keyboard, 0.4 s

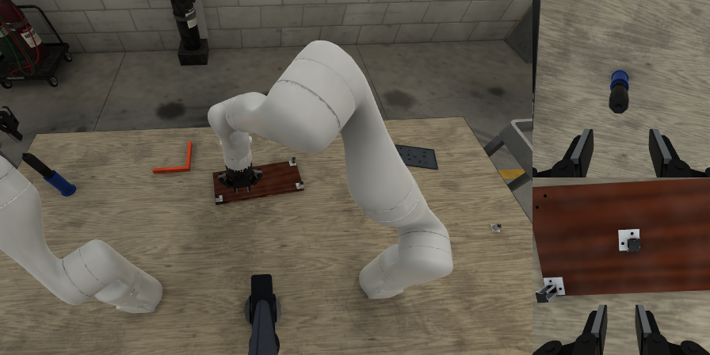R -78 726 438, 0 100 1, 99 0 14, 26. L -698 527 471, 0 100 0, 96 0 27, 51. Camera 813, 0 84 55, 100 0 0

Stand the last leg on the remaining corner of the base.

R> d95 r2 w10 e3 x1
